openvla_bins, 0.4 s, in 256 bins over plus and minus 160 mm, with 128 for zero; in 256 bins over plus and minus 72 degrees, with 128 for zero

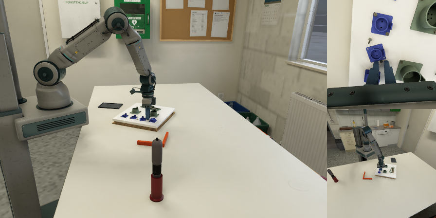R -90 44 1397, -2 94 34, 8 -34 94, 11. Base. Camera 569, 2 -94 -34

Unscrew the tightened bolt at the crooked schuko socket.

128 127 130 129 94 116 14 128 128 128
